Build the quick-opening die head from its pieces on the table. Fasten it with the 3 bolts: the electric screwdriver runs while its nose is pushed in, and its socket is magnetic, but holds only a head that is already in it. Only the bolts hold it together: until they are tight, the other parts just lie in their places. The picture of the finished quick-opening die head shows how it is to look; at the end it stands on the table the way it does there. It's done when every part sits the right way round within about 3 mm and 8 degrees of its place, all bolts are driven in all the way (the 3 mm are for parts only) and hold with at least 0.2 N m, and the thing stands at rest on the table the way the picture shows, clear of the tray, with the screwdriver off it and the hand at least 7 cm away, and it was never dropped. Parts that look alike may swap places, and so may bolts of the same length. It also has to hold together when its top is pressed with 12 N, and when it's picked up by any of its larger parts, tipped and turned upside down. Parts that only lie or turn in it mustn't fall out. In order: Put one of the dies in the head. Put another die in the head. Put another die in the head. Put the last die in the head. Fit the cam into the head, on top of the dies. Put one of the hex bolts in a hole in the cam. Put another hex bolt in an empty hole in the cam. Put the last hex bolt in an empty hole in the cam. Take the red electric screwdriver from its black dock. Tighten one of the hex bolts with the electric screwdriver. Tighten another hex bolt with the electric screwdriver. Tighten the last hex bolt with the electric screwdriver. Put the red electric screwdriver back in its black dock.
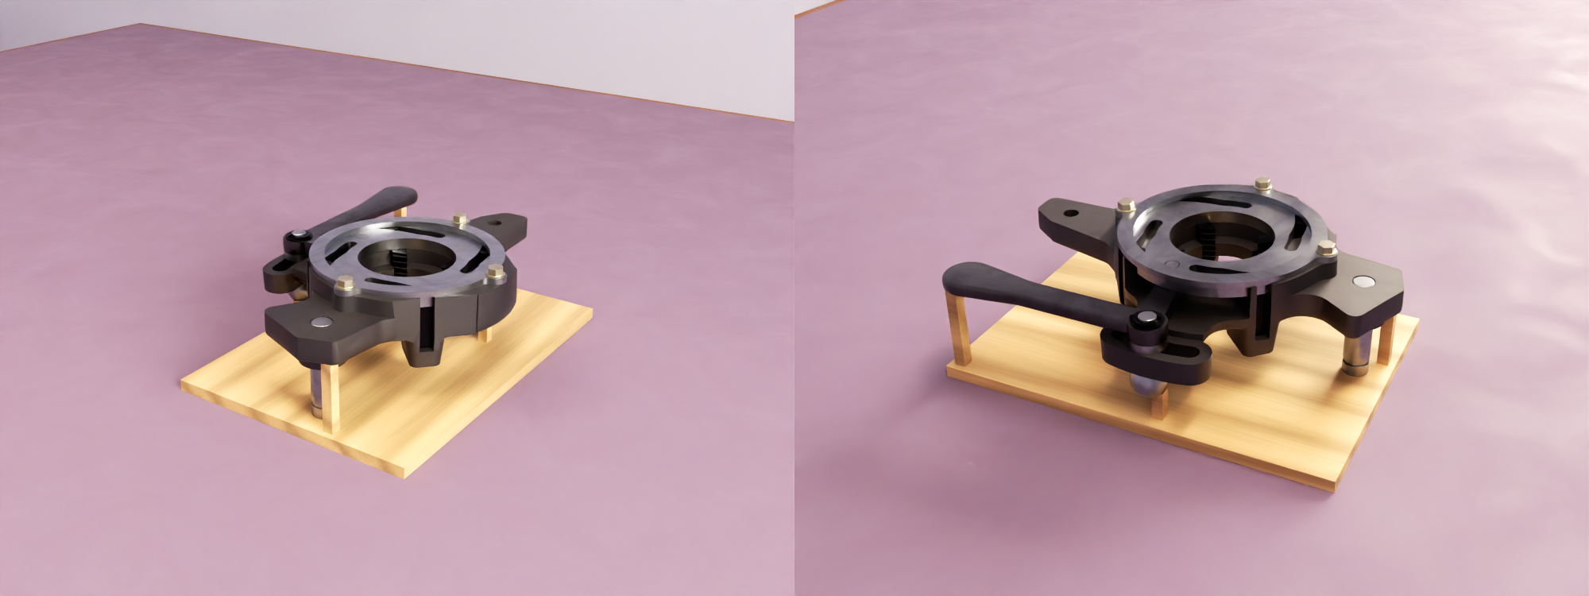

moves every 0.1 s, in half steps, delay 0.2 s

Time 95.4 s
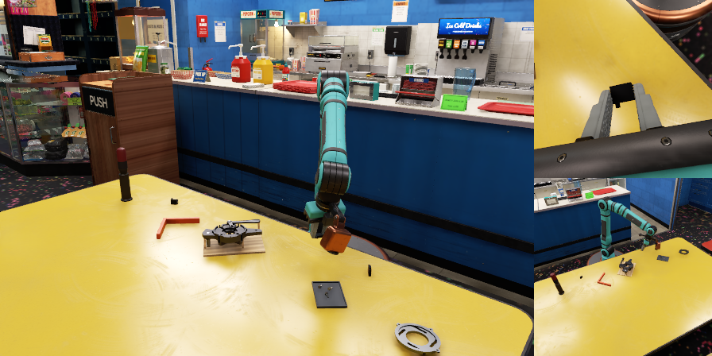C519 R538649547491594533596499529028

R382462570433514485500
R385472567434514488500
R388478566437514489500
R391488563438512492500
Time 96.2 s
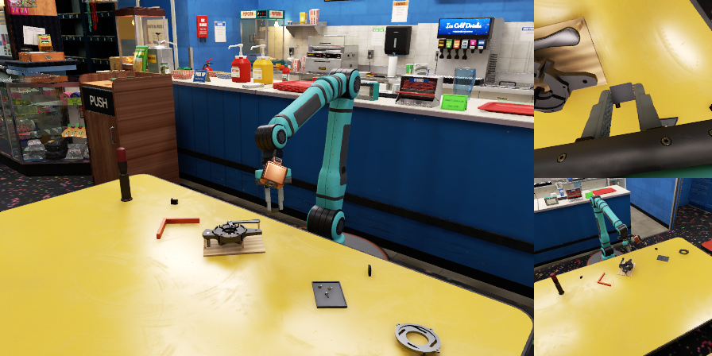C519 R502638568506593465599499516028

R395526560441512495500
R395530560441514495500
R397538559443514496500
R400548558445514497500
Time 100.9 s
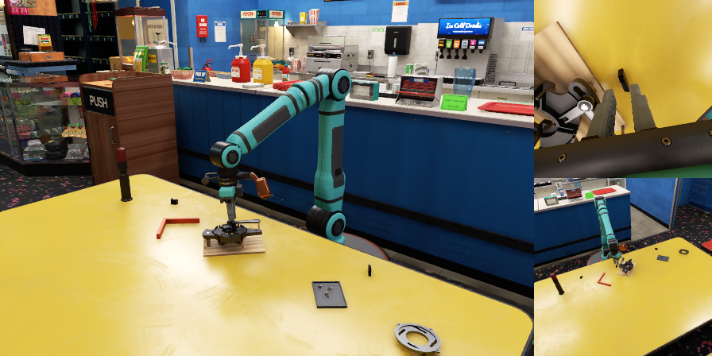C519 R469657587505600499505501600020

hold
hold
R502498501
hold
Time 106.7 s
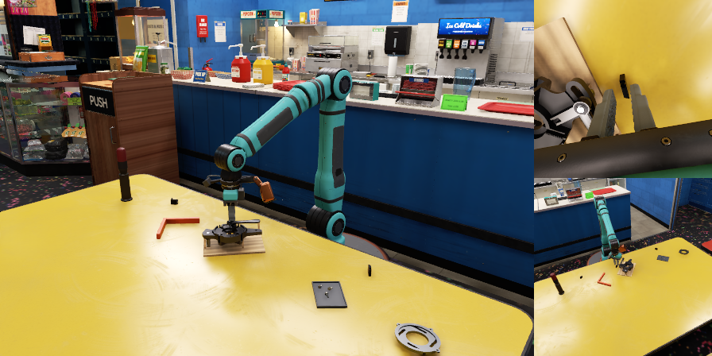C519 R469660587500600499498501600020

hold
hold
R502500501
R502500501500500500480
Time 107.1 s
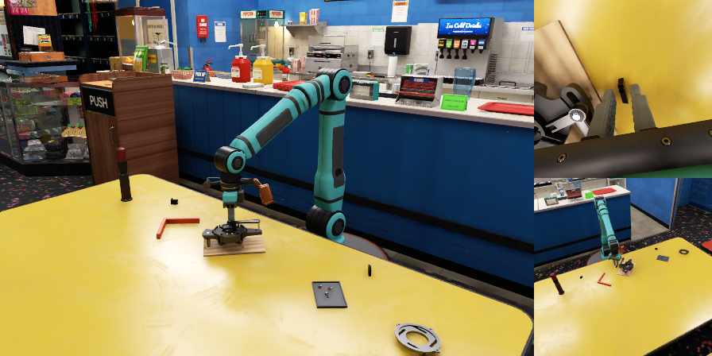C519 R468662587500600499498501600020

hold
R502498501
hold
hold
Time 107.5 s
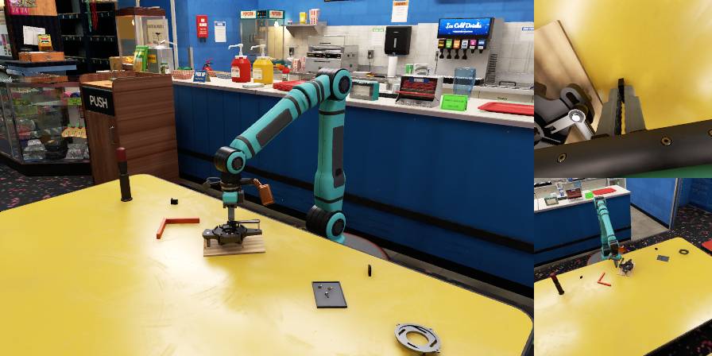C519 R468662587500600499498501600006

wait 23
R502488501
R502472501
R501444498500502500500
R497410492500506500500
R491394479496520500500
R483400458488540502500
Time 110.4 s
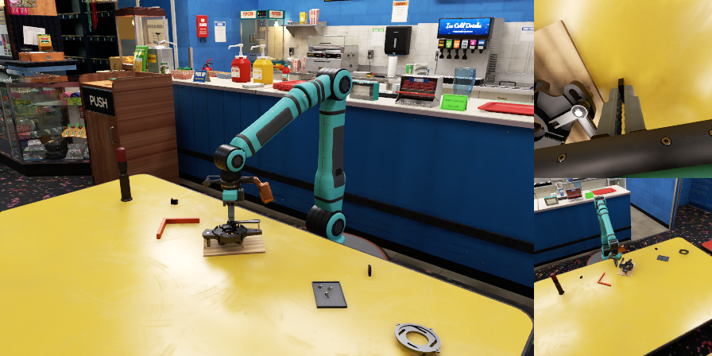C519 R468659587500600499498501600006

R473428435481562503500
R463462413475580507500
R460486408475584509500
R465496416476578510500
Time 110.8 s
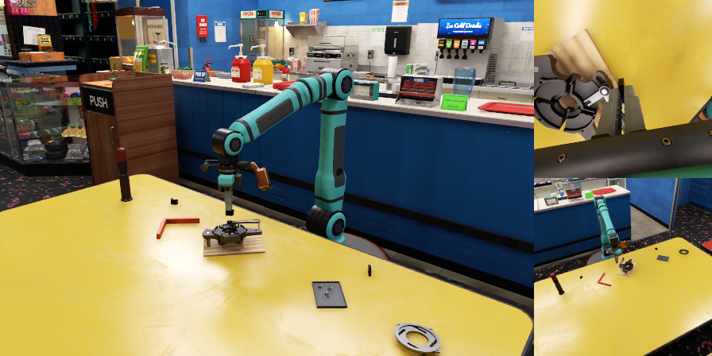C519 R466644582499600495515505599006

R477500436481560509500
R494506456486538507500
R510512470
R524516473
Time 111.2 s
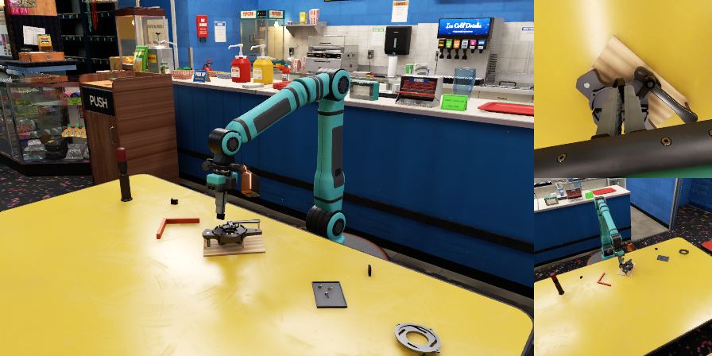C519 R460643569491598485553517583006

R527512477
R521508485
hold
hold
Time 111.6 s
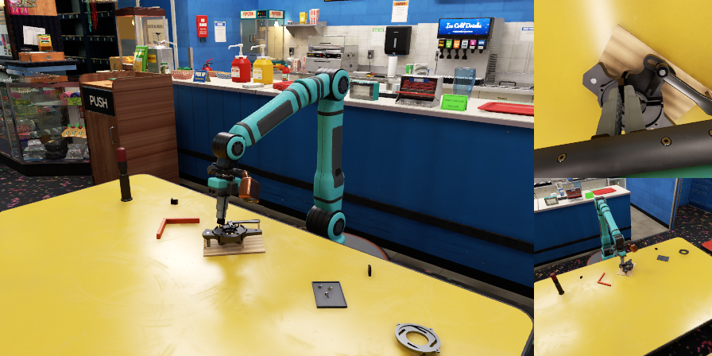C519 R462645564488598483559521578006

hold
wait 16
R502500501
R501504498
R501508498
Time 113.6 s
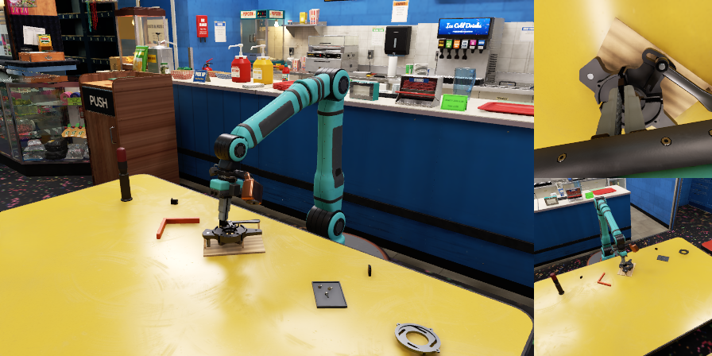C519 R464646563488598483559521578006

R499510497
R500510500
hold
R503504503
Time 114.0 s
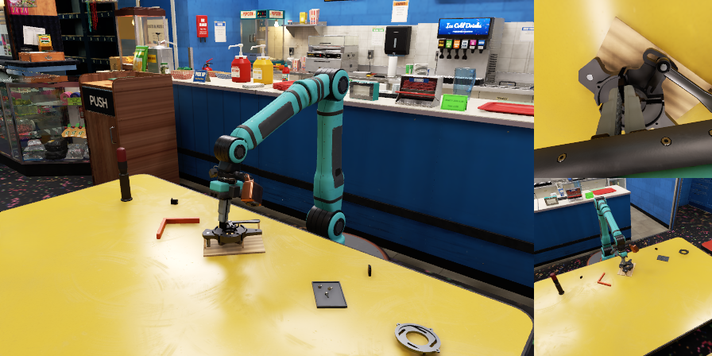C519 R463647563488598483559521578006

hold
R504500506
hold
R503498503503502497500
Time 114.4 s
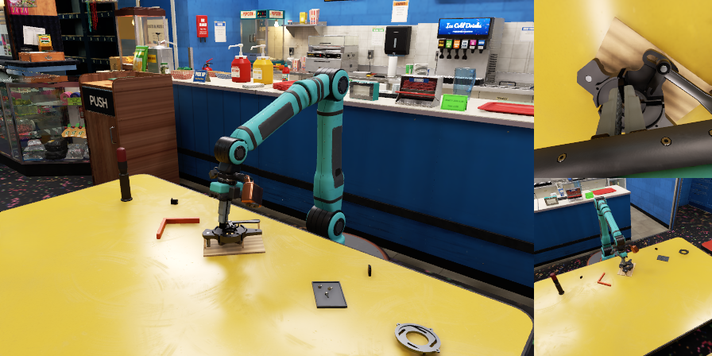C519 R463648563488598483559521578006

R502498501509502493500
R500498500514500488500
R499500497516500483500
R498502499515500480500
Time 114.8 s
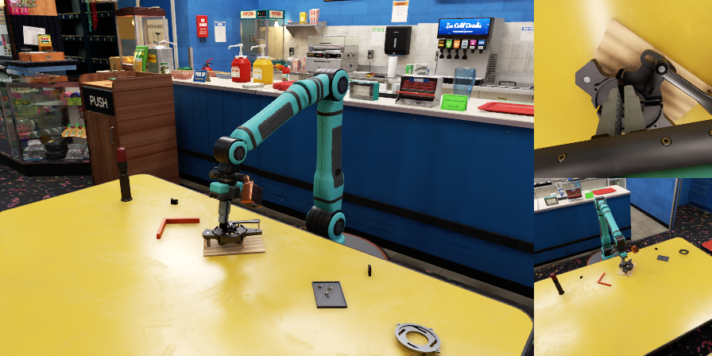C519 R464648563489598485560519578006

R496504498509500478500
R496506498506500481500
R498508499505500487500
R500510500507500494500
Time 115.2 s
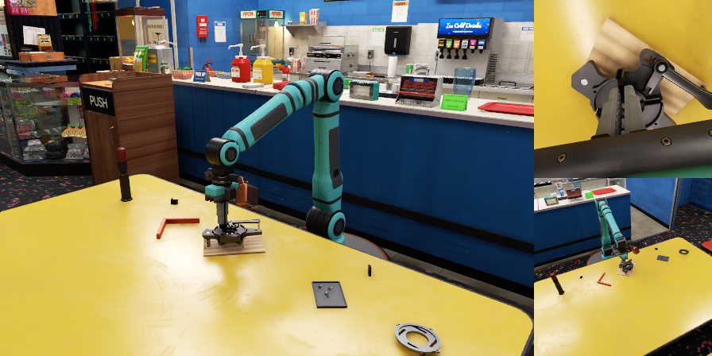C519 R463649563501600492561506579006

R502510501510500502500
R502512501510500506500
R502512501508500508500
R504512502
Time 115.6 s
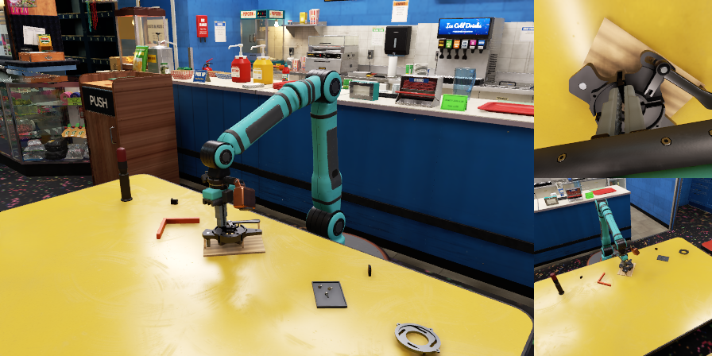C519 R463651563503600495561502579006

R504508500
R504506502501500503500
hold
hold
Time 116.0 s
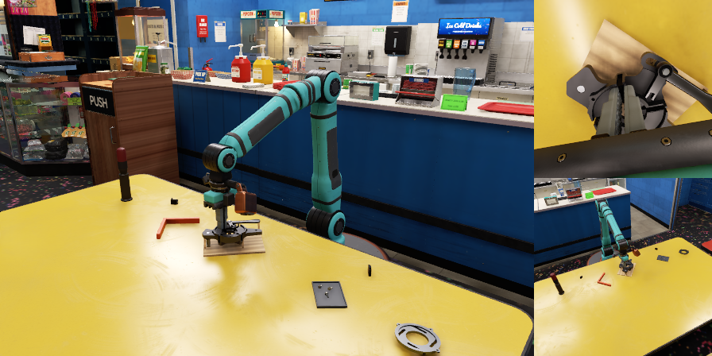C519 R463653563500600498561502579006

R502500501
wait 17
R502500501500500500514
R502500501500500500505
hold
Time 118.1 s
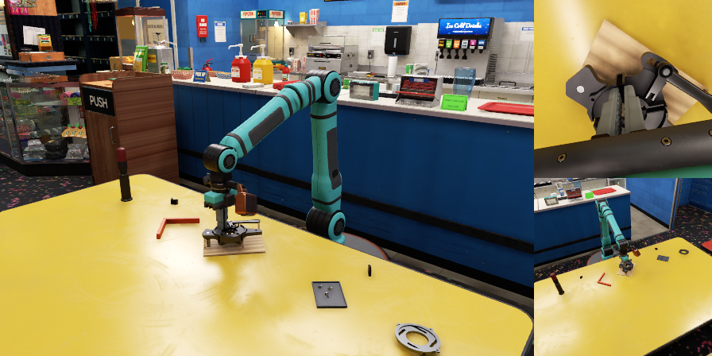C519 R463653563500600499561501579006

hold
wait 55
R502490501
R504476502
R495462511
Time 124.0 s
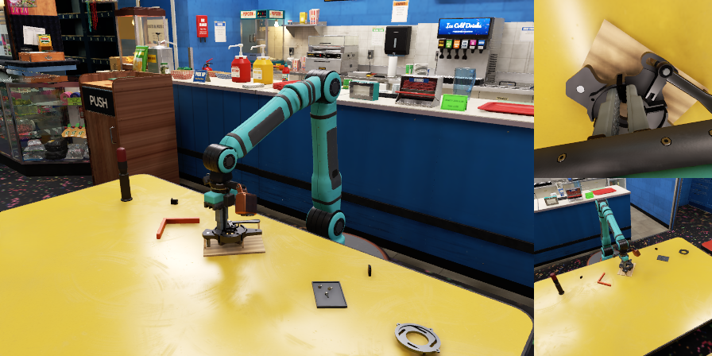C519 R463653563500600499561501579011

R483452530
R464462556
R447478582500500500509
R432496602
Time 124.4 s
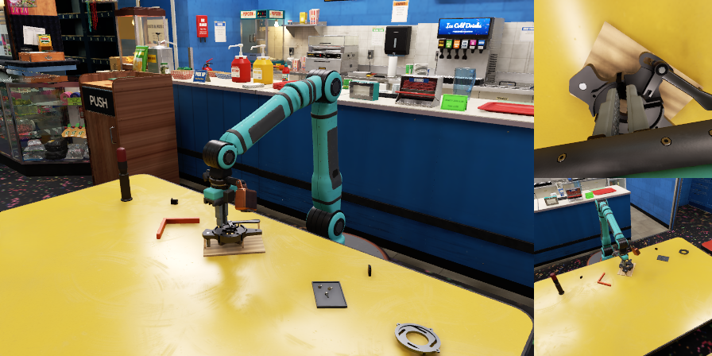C519 R462649564500600499561501579011

R424506611500500500500
R420510614
R420510614499498502500
R420510614501494503500
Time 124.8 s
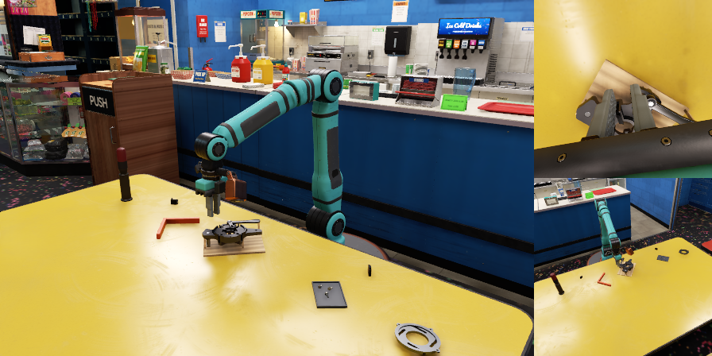C519 R453647577500600498561501579020

R419512616502490501500
R419512618502486501500
R416512619502484501500
R417512621502480501500
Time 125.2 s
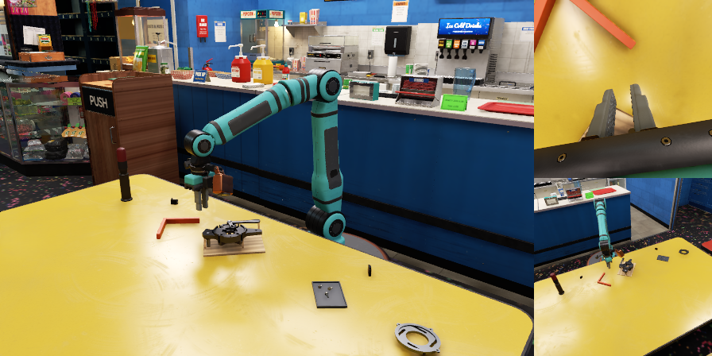C519 R439649597500600498558502581020

R419514622502476501500
R421514623502470501500
R421512623501466503500
R419510622501464503500
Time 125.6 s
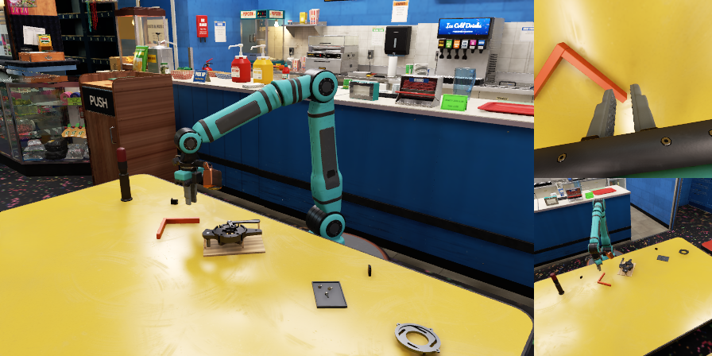C519 R428651612500600498551502586020

R419512622502462501500
R422514615502462501500
R428516606502464501500
R443520585502472501500
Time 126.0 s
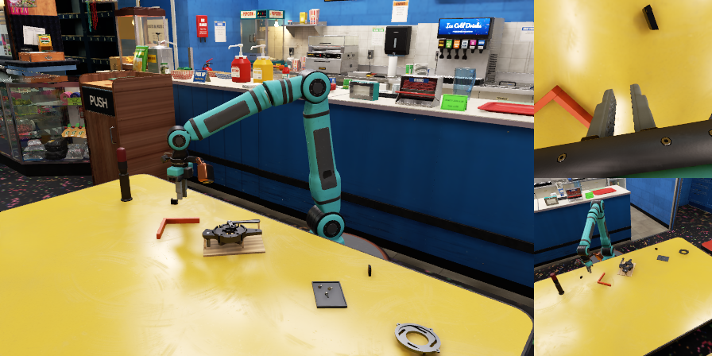C519 R416653631500600498534502594020

R461526557504480502500
R478524532
R490516513
R498506506
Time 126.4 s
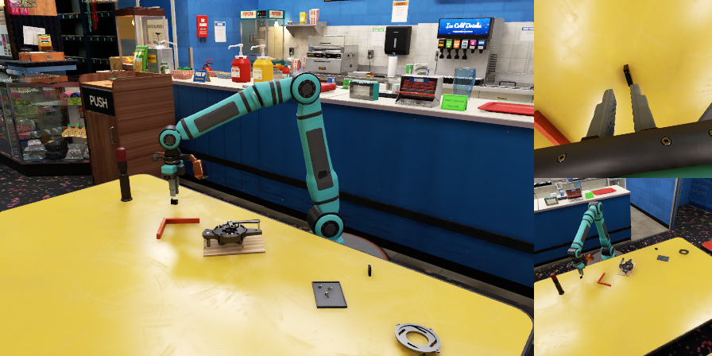C519 R406657645500600498518502598020

hold
hold
hold
hold
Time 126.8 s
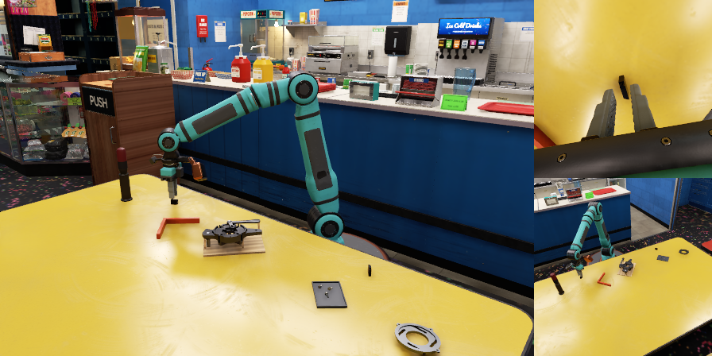C519 R404659647500600499516501599020

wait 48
R504500502
R503502503500496500500
R505508504499494502500
R503512503
R504512502
R502508501
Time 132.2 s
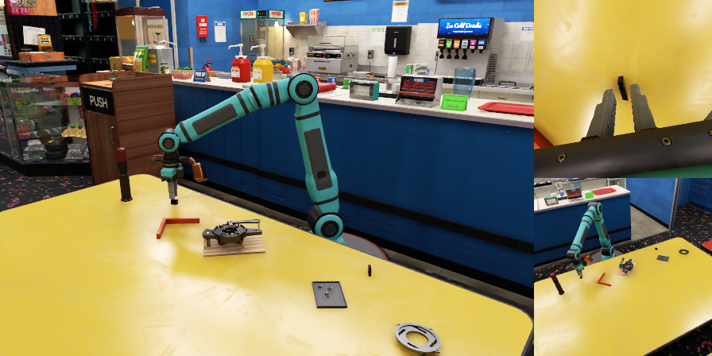C519 R405660647499600499514501599020

hold
hold
R502498501500500500480
hold
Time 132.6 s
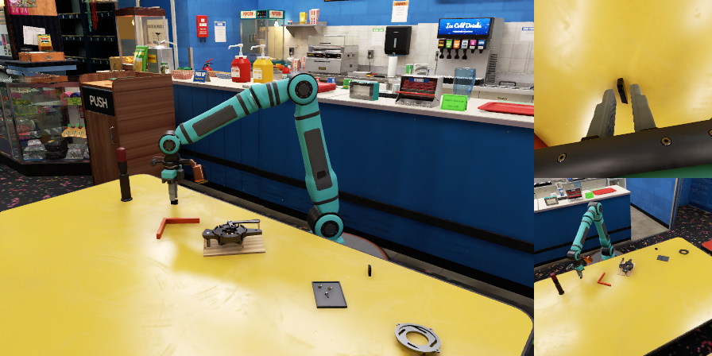C519 R405662647499600499514501599020

hold
hold
hold
hold
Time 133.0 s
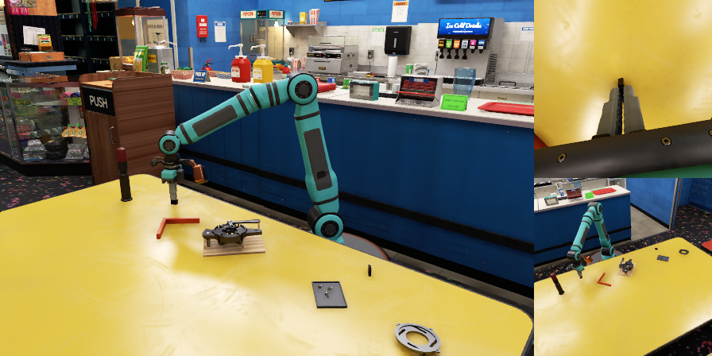C519 R405662647499600499514501599004

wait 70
R502492501
R502478501
R503454499
R506422496498504499500
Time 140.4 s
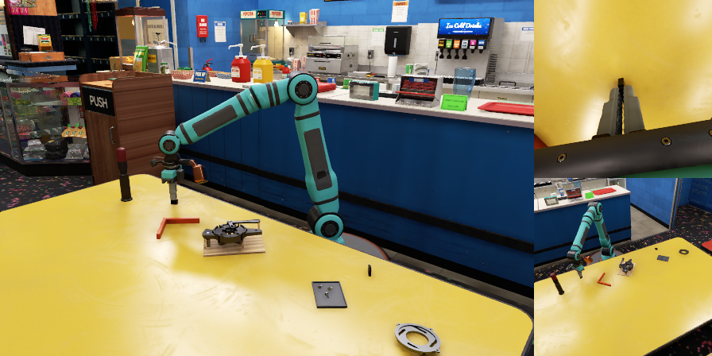C519 R405662647499600499514501599004

R514400486498516499500
R528400468497536501500
R546420447497560501500
R561448426497580501500
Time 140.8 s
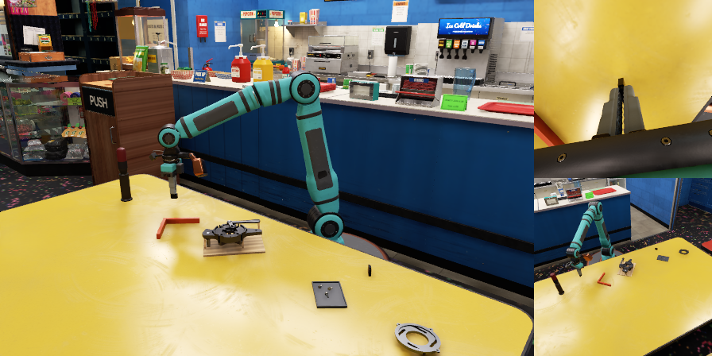C519 R405651646499600499517502598004

R573472413495596502500
R579488403495604502500
R583494400494608504500
R583496398494610504500
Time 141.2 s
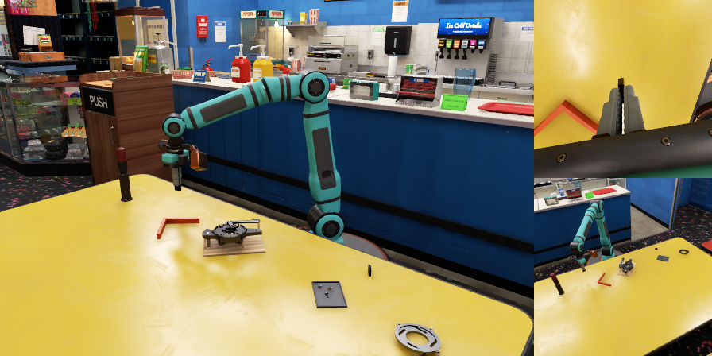C519 R413643637498600498550503587004

R584494396495610507500
R584496396495610507500
R582498396497610507500
R580500395498610506500
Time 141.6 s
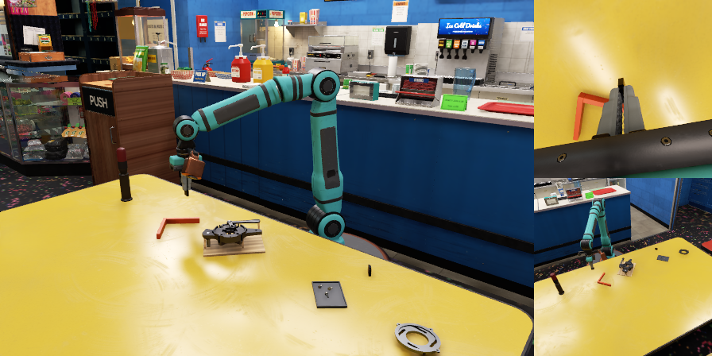C519 R425642621495600498589505545004

R579500394500610506500
R580500397500610506500
R581498399501610507500
R583496400501610507500
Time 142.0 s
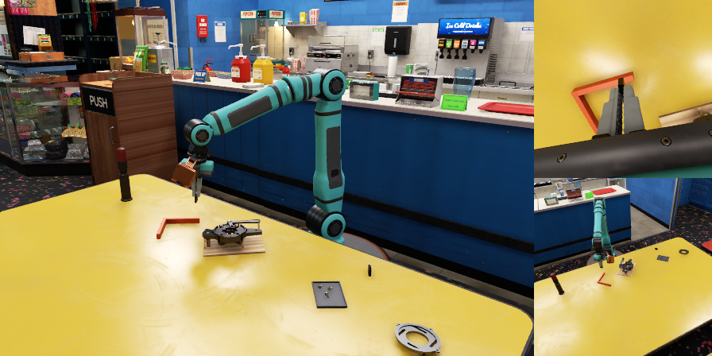C519 R437642605492600501599508488004

R583494400502610505500
R583496400502610505500
R581496399503610503500
R582498397504610502500
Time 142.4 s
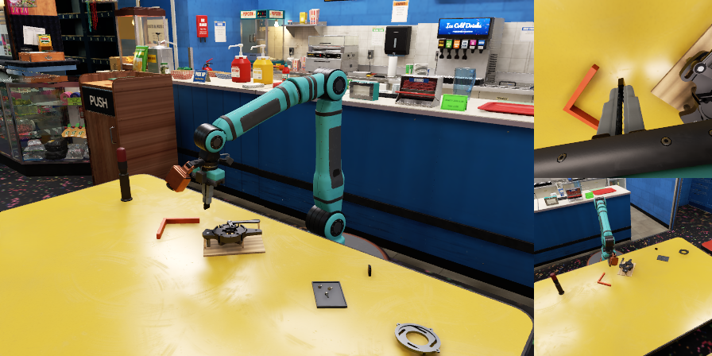C519 R449642589491599507576511436004

R582496397506612502500
R582498397506612500500
R581498399506610500500
R581498399505610498500
